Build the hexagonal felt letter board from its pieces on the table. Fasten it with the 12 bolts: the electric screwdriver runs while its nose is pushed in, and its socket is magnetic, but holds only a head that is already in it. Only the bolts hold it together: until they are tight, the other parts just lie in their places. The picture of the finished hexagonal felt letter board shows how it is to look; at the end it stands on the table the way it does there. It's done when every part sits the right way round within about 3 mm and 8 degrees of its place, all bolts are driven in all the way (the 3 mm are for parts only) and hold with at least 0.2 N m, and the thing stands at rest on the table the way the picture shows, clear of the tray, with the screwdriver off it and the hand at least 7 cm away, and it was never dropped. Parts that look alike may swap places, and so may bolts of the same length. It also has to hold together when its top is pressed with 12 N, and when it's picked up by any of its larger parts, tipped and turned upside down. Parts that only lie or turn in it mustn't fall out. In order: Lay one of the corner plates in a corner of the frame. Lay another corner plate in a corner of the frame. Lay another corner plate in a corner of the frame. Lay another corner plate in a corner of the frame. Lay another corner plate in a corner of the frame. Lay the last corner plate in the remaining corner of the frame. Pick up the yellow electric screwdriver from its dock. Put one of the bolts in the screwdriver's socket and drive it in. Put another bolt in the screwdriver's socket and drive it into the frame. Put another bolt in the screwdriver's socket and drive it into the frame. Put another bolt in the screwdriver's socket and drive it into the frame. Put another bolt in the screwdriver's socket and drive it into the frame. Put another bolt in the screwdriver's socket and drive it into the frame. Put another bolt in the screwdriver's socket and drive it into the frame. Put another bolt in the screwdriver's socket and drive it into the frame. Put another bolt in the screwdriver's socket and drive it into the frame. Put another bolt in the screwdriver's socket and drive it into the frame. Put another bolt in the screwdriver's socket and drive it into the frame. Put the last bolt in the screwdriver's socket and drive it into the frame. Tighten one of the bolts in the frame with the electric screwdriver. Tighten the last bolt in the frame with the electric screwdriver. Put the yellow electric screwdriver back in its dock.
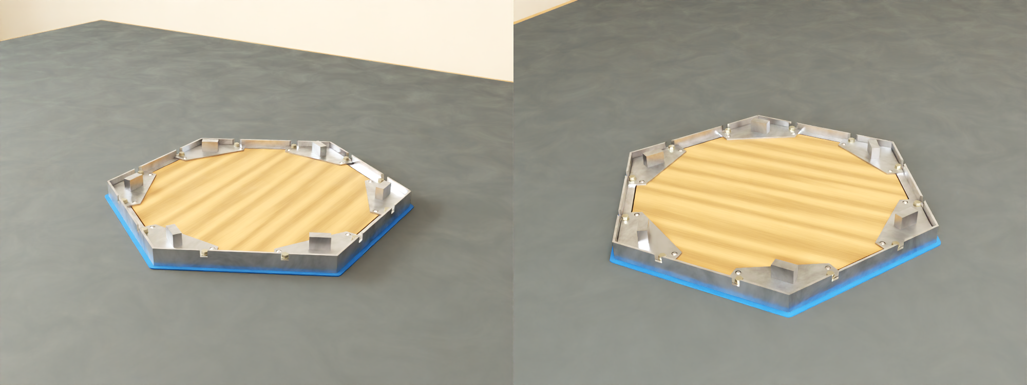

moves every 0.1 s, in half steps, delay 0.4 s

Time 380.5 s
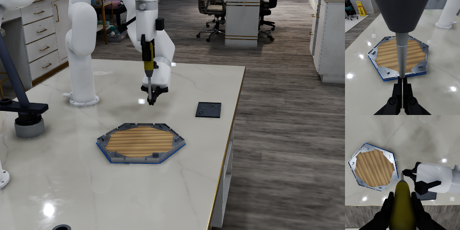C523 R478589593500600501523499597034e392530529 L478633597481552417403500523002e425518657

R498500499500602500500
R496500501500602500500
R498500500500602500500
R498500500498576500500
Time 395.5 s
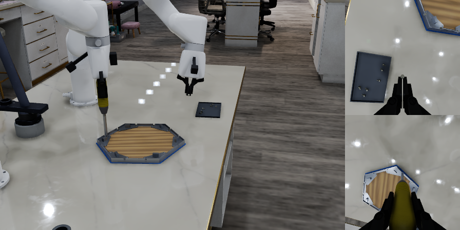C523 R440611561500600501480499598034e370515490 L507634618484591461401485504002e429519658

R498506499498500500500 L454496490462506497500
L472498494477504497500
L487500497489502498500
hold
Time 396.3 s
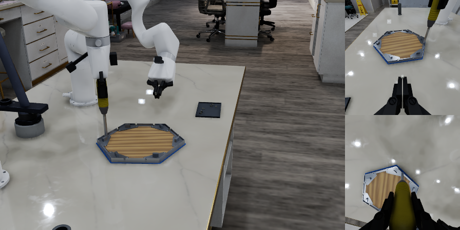C523 R440612561500600501480499598034e370515490 L482633614480552417403500523002e427519663

hold
R497508497
hold
R499510496
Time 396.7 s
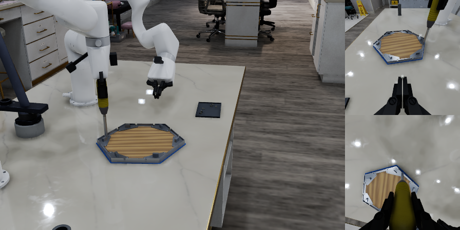C523 R440612561500600501480499598034e370515490 L482633614480552417403500523002e427519663

hold
R500508498
R500500498
R500494498500500500500
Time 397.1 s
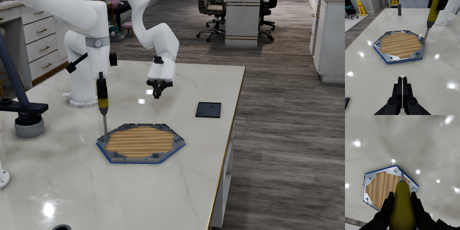C523 R440612561500600501480499598034e370515490 L482633614480552417403500523002e427519663

R500496498
R500496500
hold
R500498502
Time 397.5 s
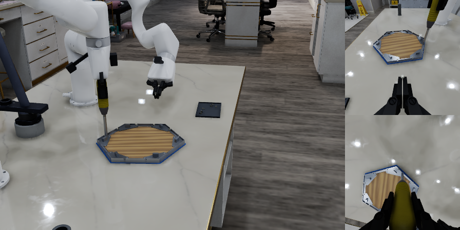C523 R440611561500600501480499598034e370515490 L482633614480552417403500523002e427519663

hold
hold
hold
hold
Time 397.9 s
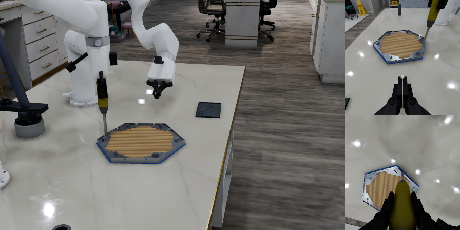C523 R440611561500600501480499598034e370515490 L482633614480552417403500523002e427519663

hold
hold
hold
R500498500
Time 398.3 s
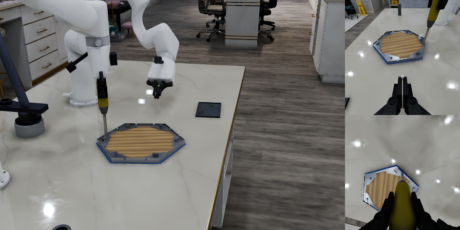C523 R440611561500600501480499598034e370515490 L482633614480552417403500523002e427519663

R500500500
R500508500
R500516500
hold
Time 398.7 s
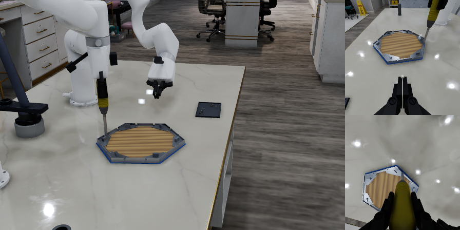C523 R440611561500600501480499598034e370515490 L482633614480552417403500523002e427519663

R498496499
R497490497502524500500
R500494498502566500500e500500490
R500496500500596500500
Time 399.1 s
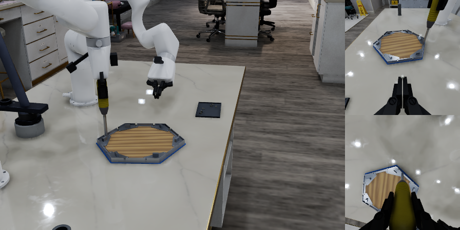C523 R440612562499600501480499598034e370515491 L482633614480552417403500523002e427519663

R500496502498606500500
R500494500500610500500
R500494498500608502500
R500494500500606500500
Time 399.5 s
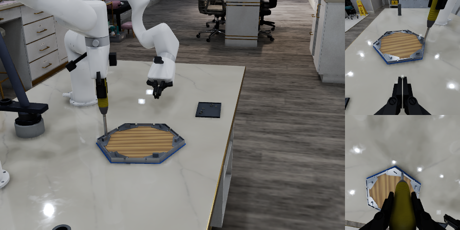C523 R440611561500600501502499600034e370515489 L482633614480552417403500523002e427519663

R498496500500608500500
R500496500500610500500
R500496498500610502500
R500496500500608500500
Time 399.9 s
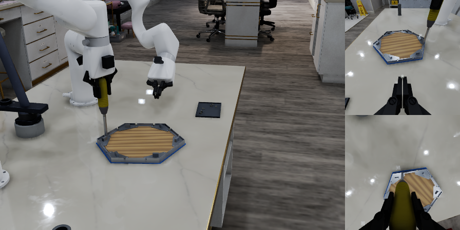C523 R441611561501600501573499568034e369514490 L482633614480552417403500523002e427519663

R498496500500606500500
R500496500498608500500
R500496500500610502500e504500499
R500496500500608500500
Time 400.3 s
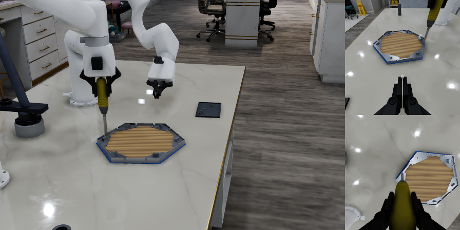C523 R441611561501600500600499494034e368514491 L482633614480552417403500523002e427519663

R500496500500608500500
R500496502498608500500
R500496500500610502500
R500496500500610500500
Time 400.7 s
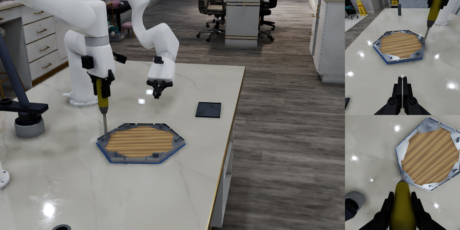C523 R441611561501600499566499425034e368514491 L482633614480552417403500523002e427519663

R498496500498608500500
R500496500499608502500
R500496498500610502500
R500496500500606500500
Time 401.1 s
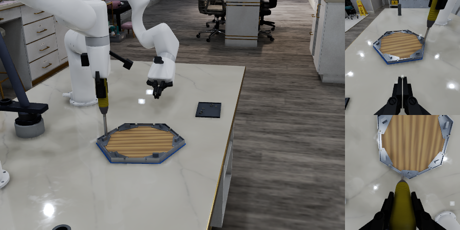C523 R441611561500600500481500402034e367514492 L482633614480552417403500523002e427519663

R500496502498608500500
R502496501499610502500
R502496500500608502500
R500498500500584500500
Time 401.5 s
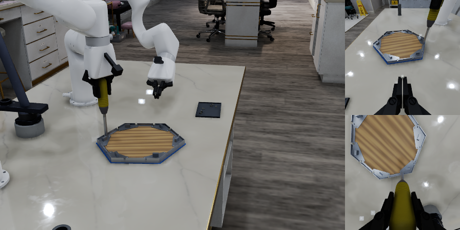C523 R440611560499600500416500445034e367514493 L482633614480552417403500523002e427519663

R500500500500542500500
R498506500
R498518499
R498514499
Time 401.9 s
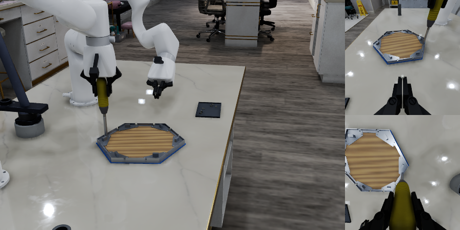C523 R440611561499600501402499521034e367514494 L482633614480552417403500523002e427519663

R498498499
R498490499
R498496499
hold
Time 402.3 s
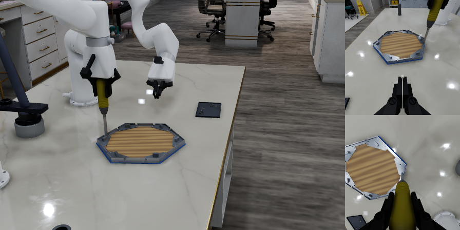C523 R440612561499600500405499531034e367514494 L482633614480552417403500523002e427519663

hold
hold
hold
hold
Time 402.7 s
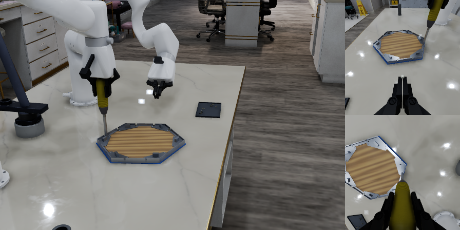C523 R440612561500600501405499531034e366514494 L482633614480552417403500523002e427519663

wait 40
R500492500
R500488500
R500484500499492502500
R500486498498480500500e502500491
R500484500500458500500
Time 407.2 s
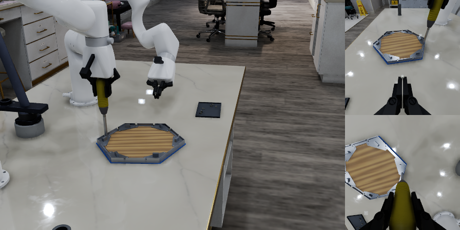C523 R440612561499600501405499531034e366514494 L482633614480552417403500523002e427519663

R500482500502434500500
R500480498500414500500
R500480498500404500500
R502476500500396500500
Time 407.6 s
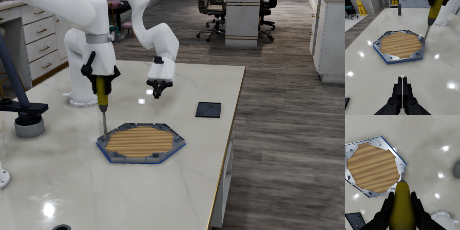C523 R440609561499600500403499524034e366514493 L482633614480552417403500523002e427519663

R502480500500394500500
R507480502500396500500
R512480507500396500500
R522480515500392500500
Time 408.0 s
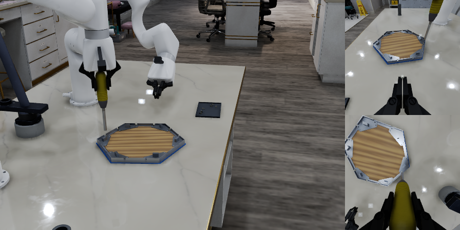C523 R440605560499600500410499456034e366514491 L482633614480552417403500523002e427519663

R532480523500394500500
R537480526500396500500
R538478528500394500500
R538480528500392500500
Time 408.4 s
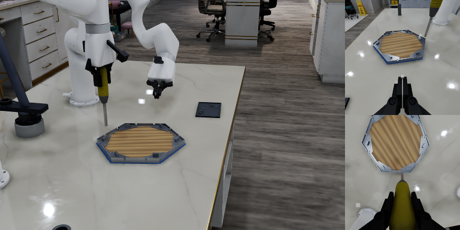C523 R443601561499600499467499406034e367514492 L482633614480552417403500523002e427519663

R538482528502394500500
R539482525502394500500
R541480525502392500500
R538482528500392500500
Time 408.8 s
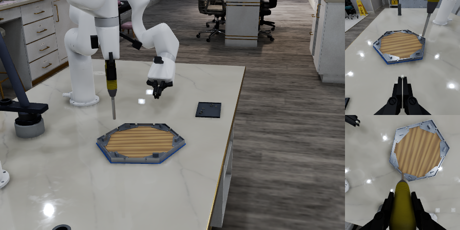C523 R450597566500600499533499406034e371515497 L482633614480552417403500523002e427519663

R536482530500394498500
R540480529500394498500e525512535 L498500492
R540476527500394500500 L496500483
R540476527500394500500 L491500461
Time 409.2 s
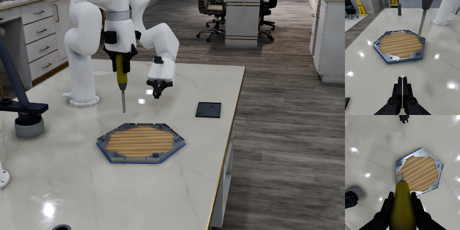C523 R459593573500600500594500467034e379517505 L482633614480552417403500523002e427519663

R540478527502394500500 L486498442
R538482528500398500500 L484500436
R536482528500402500500 L489500445
R530492538500424500500 L491500463
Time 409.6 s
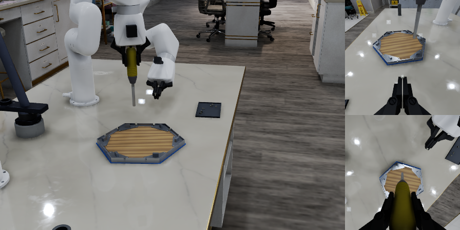C523 R465590579501600500594499534034e383519511 L482633612480552417403500523002e427519663

R525506545502452500500 L494500477
R516512541500476500500 L500500490
R510506526
R503502514
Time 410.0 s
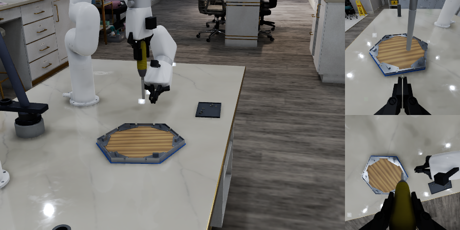C523 R473586585500600500545499589034e391523517 L479633600480552417403500523002e426519659

hold
L500500500
R500498500500498500500
R500496500
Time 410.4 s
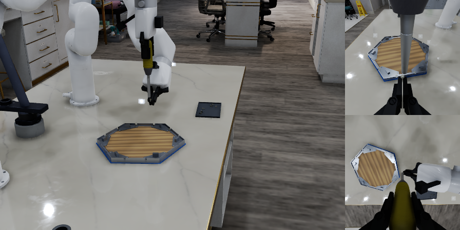C523 R477587592500600500524500597034e397528522 L479633597480552417403500523002e426518658

hold
hold
hold
hold
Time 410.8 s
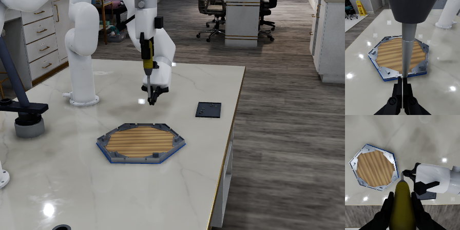C523 R477588593500600501523499597034e397528523 L479633597480552417403500523002e426518658

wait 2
R501500498
R503500497
R503502497
R504504499e495500505
R502506500
R500504500
R500500500500530500500
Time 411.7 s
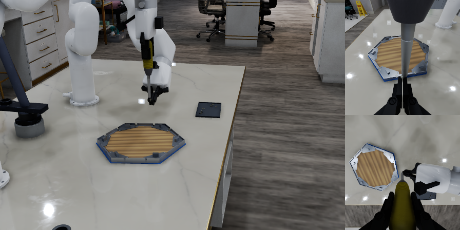C523 R477588593500600501523499597034e397529523 L479633597480552417403500523002e426518658

R500498500500572500500
R500498500500598500500
R498498500500602498500
R500498498500604498500
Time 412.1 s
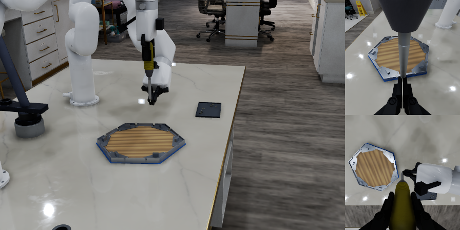C523 R478589593500600501525499597034e396529524 L479633597480552417403500523002e426518658

R500498498500600500500
R500498498500550500500
R500498500500478500500
R500498502500436500500
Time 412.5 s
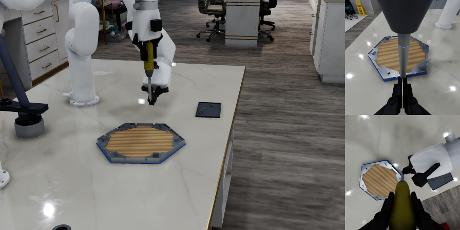C523 R478589593501600500582499558034e395528525 L479633597480552417403500523002e426518658

R502498500500428500500e502500500
R500500502500426500500
R500500502500426500500
R501500498500426500500
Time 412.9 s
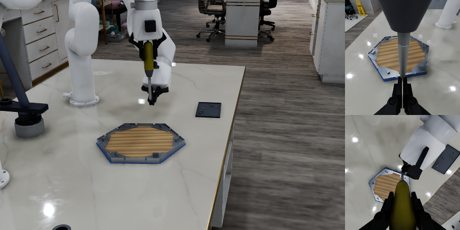C523 R478589593501600500593499537034e395528525 L479633597480552417403500523002e426518658

R501498498500428500500
R501498498500432500500
R502500500500440500500
R500500500500472500500
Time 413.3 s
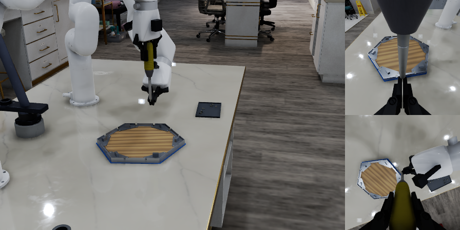C523 R478589593501600500560499580034e396529524 L479633597480552417403500523002e426518658

R500500500500514500500
R498502500500526500500
R500500500500514500500 L500498500
hold
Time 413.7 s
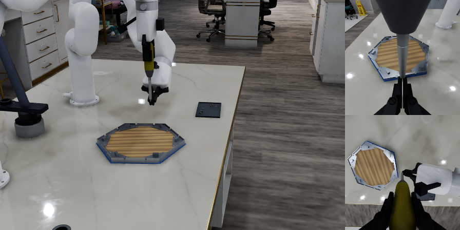C523 R478589592500600501514499599034e397528523 L479633597480552417403500523002e426518658

R500500500
hold
hold
hold
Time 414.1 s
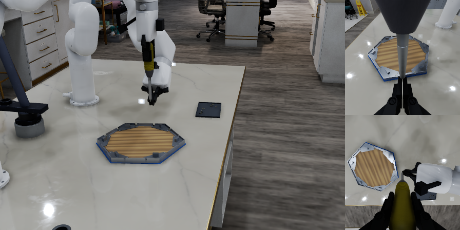C523 R478590593500600501523499597034e397528523 L479633597480552417403500523002e426518658

hold
R500496498
R499492496
hold
R502496500
hold
R500500500500508500500
R500500500500542500500
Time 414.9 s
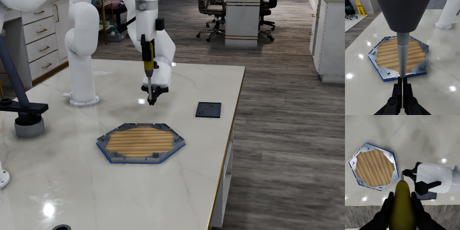C523 R478589592500600501523499597034e396528522 L479633597480552417403500523002e426518658

R498500499498580500500
R498500499498598500500e486500512
R496500501500604500500
R498500500500602498500
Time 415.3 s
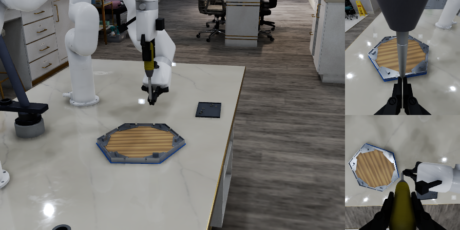C523 R478589592500600501529499596034e397528522 L479633597480552417403500523002e426518658

R498498500500592498500
R499498502500530500500
R500500502500464500500
R502500500500432500500
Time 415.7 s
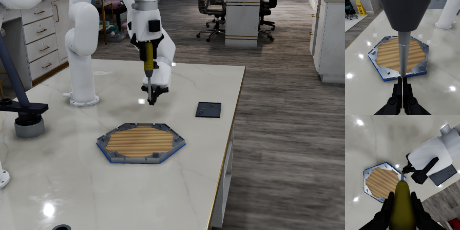C523 R478589592501600500590499545034e394528524 L479633597480552417403500523002e426518658

R502500500500426500500
R501500498500424500500
R501500498500424500500
R500500500500424500500
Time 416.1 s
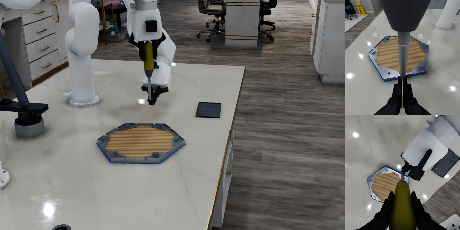C523 R478589592501600500585499552034e394528524 L479633597480552417403500523002e426518658

R502500501498426500500
R500500502498434500500e503504505
R500502500500448500500
R500502500500486500500
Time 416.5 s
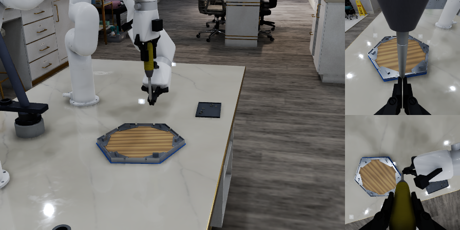C523 R478589592501600501551499586034e395528523 L479633597480552417403500523002e426518658

R498504500500522500500 L500498500498500500500
R498502500500524500500
hold
hold
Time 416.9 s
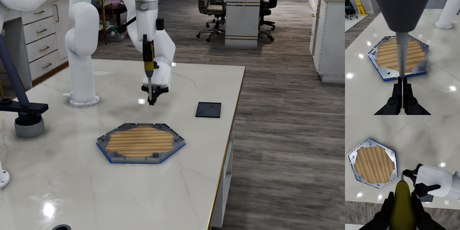C523 R478589592501600501510499599034e396528523 L479633597480552417403500523002e426518658

hold
L500498502
hold
hold
R500500500
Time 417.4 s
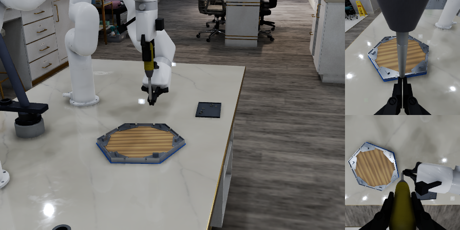C523 R478589592501600501523499597034e396528523 L479633597480552417403500523002e426519658

R500492500
R500480502
R499466504
R499460506
R501470504
R502484501 L500502498
R500492500
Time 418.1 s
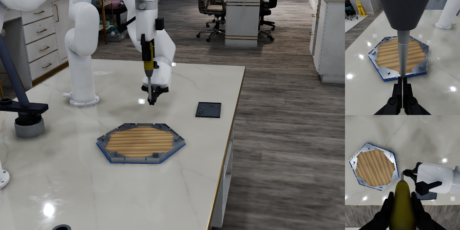C523 R478588592500600501523499597034e396528523 L479633597480551417403500523002e426518658

hold
hold
hold
hold
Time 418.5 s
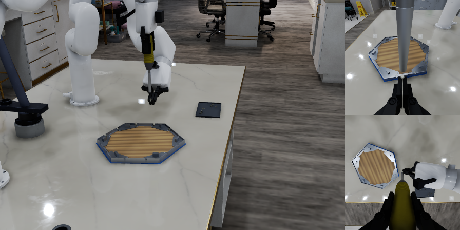C523 R478583593500600501523499597034e397529524 L479633597480551417403500523002e426519658

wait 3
R500500500
R500512500
R500522498
R500526498
R500518500500502500500
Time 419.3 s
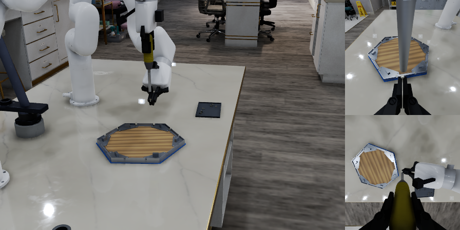C523 R478582593501600501523499597034e397529523 L479633597480551417403500523002e426519658

R500508500
L500498502
hold
hold
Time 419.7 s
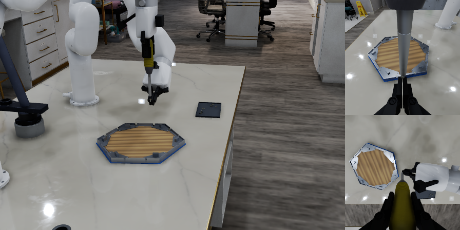C523 R478587593501600501523499597034e397529523 L479633597480551417403500523002e426519658

hold
hold
hold
hold
